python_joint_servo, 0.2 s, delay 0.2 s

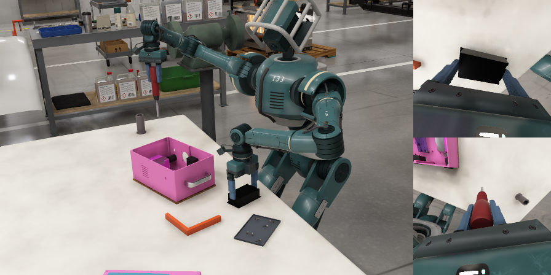R joints 127 65 -98 92 -72 114 0, 417 -380 327, 0 2 -100, 51 -86 -1, 34. L joints 80 51 -93 121 -100 85 -8, 372 185 38, -1 1 -100, -98 -20 1, 97. Torso joints 302. Base. Camera 1201 1392 833, -46 -80 -38, -86 51 -5
right.servo_j([2.214, 1.130, -1.710, 1.605, -1.262, 1.985, -0.006])
right.gripper.move(0.034)
left.servo_j([1.399, 0.894, -1.619, 2.115, -1.751, 1.483, -0.140])
left.gripper.move(0.097)
torso.move(0.302)
base.move(0.000, 0.000, 0.000)

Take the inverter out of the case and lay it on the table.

right.servo_j([2.215, 1.128, -1.709, 1.604, -1.262, 1.987, -0.005])
right.gripper.move(0.000)
left.servo_j([1.398, 0.894, -1.618, 2.114, -1.752, 1.483, -0.142])
left.gripper.move(0.110)
